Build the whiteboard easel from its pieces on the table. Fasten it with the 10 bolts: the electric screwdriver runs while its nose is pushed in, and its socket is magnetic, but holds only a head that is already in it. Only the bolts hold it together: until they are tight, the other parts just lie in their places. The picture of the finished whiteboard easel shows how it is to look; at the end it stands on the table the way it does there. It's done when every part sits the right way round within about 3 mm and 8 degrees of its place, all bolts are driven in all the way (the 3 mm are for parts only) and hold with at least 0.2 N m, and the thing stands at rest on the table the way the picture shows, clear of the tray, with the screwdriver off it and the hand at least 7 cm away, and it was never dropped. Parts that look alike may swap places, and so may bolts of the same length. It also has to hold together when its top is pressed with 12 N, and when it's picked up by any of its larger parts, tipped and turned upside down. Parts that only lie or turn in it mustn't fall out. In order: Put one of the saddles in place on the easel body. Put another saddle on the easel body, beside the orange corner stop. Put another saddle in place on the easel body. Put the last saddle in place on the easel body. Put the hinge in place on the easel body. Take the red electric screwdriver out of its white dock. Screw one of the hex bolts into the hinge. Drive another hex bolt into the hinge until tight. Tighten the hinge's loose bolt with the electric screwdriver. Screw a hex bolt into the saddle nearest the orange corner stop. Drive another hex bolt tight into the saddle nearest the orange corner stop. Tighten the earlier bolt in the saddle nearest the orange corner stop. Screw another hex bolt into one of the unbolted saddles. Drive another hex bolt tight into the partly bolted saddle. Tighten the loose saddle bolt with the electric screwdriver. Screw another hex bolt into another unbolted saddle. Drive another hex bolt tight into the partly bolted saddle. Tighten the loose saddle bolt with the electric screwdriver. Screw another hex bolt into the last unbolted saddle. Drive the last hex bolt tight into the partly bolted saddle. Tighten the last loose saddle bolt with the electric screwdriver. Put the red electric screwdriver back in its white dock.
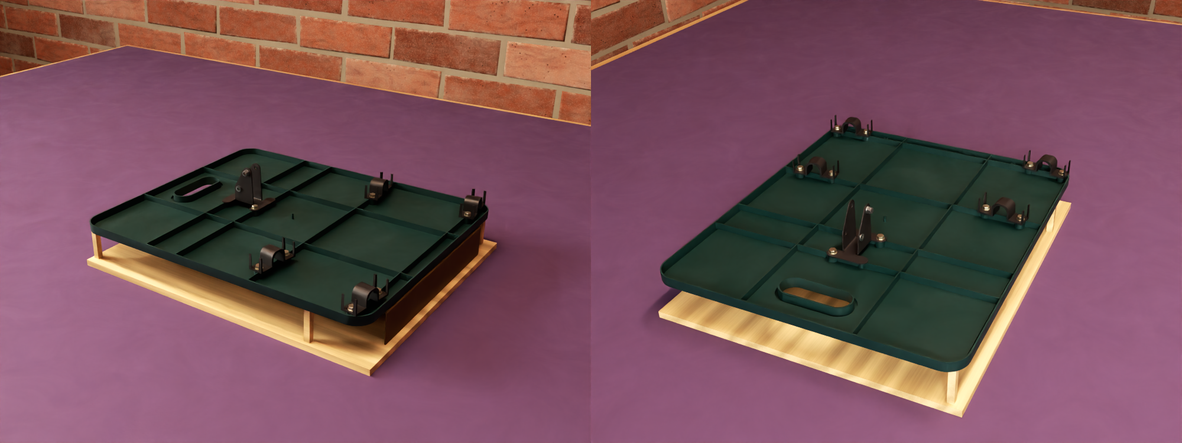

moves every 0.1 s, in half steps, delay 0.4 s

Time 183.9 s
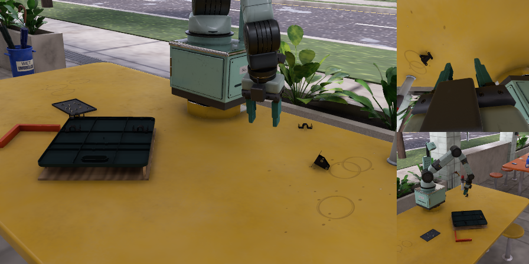C523 R550592490513596524408503540054e526467517

R560518586506476501500
R558520592504478500500
R557520594504482500500
R553518589504486500500
R552518584502490501500
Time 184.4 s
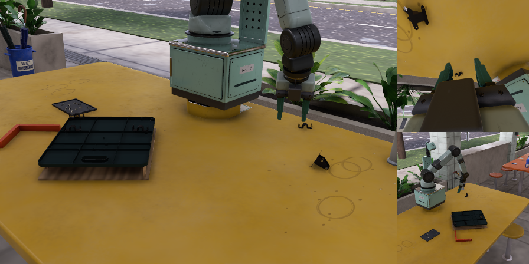C523 R570596510507595530402501519054e540469521

R540518565500496500500
R530518551500498500500
R517516537
R511512528
R507512519
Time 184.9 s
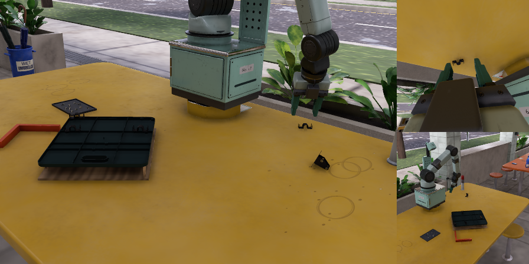C523 R585601533501594534400500505054e554471527

R505510510
R504508505
R503506502
R502506501
R500504500
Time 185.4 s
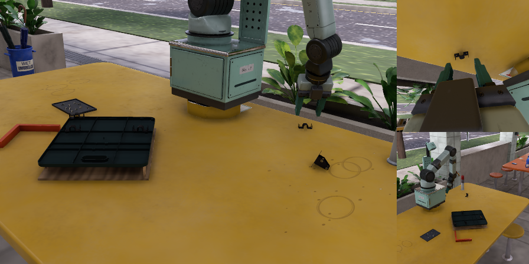C523 R588605541501594534400500505054e559474528

R500502500
hold
hold
hold
hold
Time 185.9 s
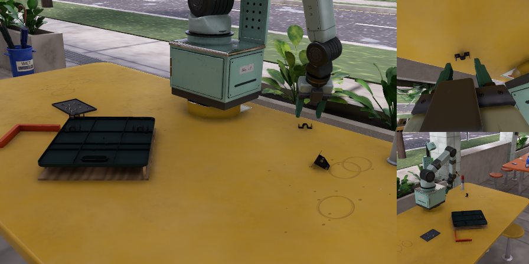C523 R589606542501594534400500505054e560475528

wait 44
R499504502
R501510503
R501520506500498500500
R500528507
R499530509500498500500
R499528509
R500524507
R501518506
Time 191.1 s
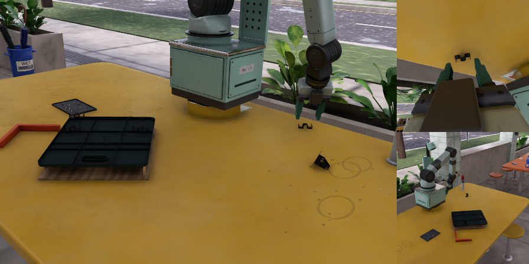C523 R589610543501594534400500504054e562478527

R501510503
R501506503501500498483
R500504500
hold
hold
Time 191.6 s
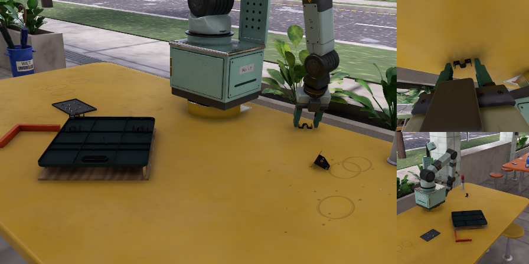C523 R589616545501594534400500503054e564483525

hold
R500502500500500500493
R500502500499500502504
hold
R500502500500500500500
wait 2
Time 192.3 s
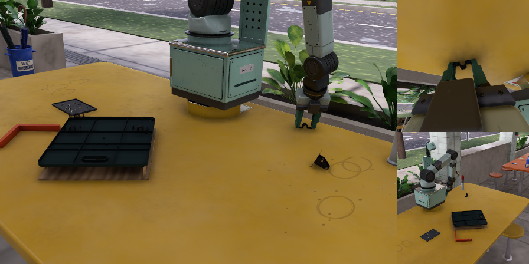C523 R589616545501594534400500503041e564483525

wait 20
R500498500
R500490500
R496478495
R490466482
R483460463
